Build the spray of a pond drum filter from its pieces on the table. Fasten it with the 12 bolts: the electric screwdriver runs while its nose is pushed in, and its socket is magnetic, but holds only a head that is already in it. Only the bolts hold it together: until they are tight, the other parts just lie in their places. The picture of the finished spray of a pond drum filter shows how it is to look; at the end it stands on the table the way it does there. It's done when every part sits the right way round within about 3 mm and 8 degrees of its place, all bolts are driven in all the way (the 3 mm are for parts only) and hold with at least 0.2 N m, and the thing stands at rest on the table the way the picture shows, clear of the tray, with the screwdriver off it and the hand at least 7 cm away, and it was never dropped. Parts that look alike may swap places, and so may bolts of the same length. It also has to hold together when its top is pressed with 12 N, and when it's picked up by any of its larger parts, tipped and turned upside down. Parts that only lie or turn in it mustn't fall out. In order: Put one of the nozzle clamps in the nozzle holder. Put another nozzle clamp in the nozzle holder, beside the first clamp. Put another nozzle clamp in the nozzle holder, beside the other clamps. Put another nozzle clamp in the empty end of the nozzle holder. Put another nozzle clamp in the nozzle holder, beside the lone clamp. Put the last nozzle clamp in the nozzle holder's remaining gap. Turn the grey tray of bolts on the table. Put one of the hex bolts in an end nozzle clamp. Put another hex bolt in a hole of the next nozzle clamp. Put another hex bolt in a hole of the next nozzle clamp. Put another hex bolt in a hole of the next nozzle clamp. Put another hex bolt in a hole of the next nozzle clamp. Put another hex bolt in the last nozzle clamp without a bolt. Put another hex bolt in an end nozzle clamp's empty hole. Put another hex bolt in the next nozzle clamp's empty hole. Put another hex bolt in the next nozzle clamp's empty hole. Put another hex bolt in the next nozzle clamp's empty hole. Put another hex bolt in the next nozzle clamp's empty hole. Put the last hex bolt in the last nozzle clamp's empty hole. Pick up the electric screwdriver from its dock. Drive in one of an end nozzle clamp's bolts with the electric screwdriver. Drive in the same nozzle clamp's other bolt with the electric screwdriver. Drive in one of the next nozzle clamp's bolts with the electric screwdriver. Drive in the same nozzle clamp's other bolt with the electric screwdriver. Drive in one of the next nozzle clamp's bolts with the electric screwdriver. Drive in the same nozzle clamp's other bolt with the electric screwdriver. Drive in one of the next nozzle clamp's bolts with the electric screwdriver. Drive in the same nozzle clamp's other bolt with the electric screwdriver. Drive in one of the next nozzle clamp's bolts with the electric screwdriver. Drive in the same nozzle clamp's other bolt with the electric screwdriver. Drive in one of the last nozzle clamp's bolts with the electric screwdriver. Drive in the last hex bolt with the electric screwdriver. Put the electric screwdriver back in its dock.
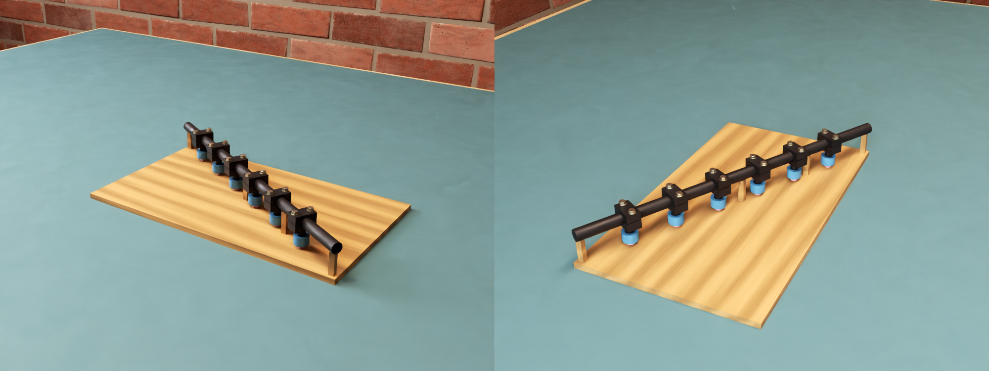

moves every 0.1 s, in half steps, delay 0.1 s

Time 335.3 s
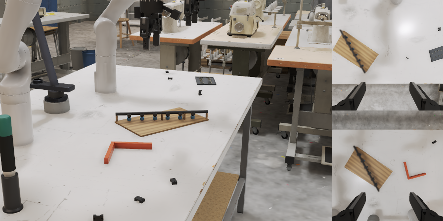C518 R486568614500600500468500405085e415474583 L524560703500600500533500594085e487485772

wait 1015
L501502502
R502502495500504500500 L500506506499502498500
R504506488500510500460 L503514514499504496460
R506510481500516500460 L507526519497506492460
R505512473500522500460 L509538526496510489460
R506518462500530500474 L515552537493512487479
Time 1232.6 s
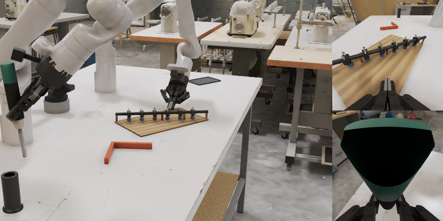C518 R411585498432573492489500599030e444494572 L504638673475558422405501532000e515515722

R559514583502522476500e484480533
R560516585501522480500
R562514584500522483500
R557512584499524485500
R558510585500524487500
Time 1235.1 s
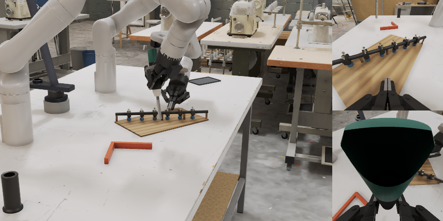C518 R491596606468581550585501553030e457504609 L504638673475558422405501532000e515515722

R564500579514532503500
R565500575511532502500
R563498575513534502500
R563500582513534502500
R560500578513534500500
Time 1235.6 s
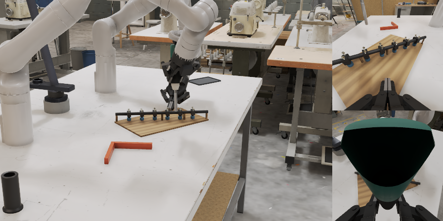C518 R507596627481573565596501527030e459507610 L504638673475558422405501532000e515515722

R558498579513534500500
R554500568510532499500
R545506556508526499500e495502527
R534512541506520498500
R523514528504514499500
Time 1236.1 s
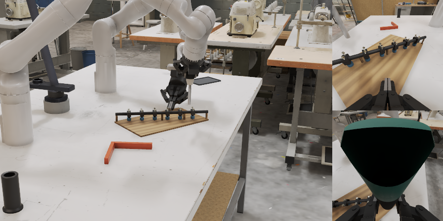C518 R521597646500566575600501500030e459508616 L504638673475558422405501532000e515515722

R514512514503508497500
R506510506
R500508500500502500500
hold
hold
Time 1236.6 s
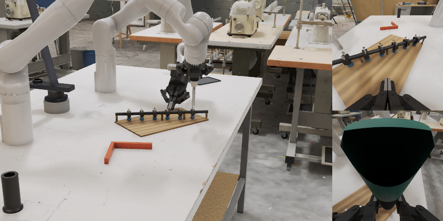C518 R524600650505565576600500493030e459509619 L504638673475558422405501532000e515515722

hold
hold
R502498499
hold
hold
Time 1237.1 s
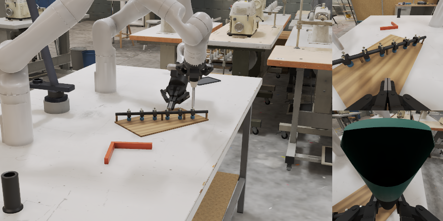C518 R524600650505565576600500493030e459509619 L504638673475558422405501532000e515515722

hold
hold
hold
hold
hold
